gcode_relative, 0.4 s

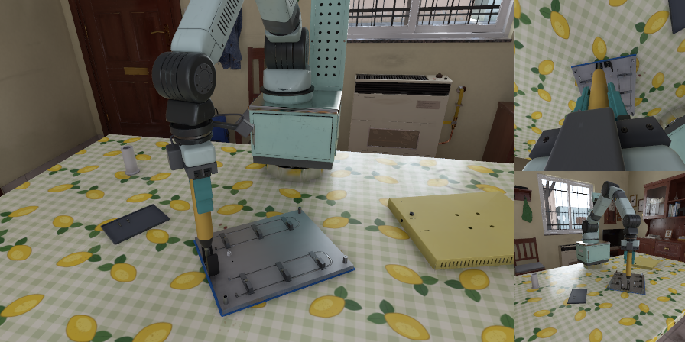R 528 -91 952, 0 0 -100, -80 -60 0, 32. Camera 1001 154 1282, -85 -25 -46, -26 96 -4

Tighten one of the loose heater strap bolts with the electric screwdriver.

G91 G1 X-0.3 Y0.0 Z4.1 A0.0 B0.0 C0.0 S0.0
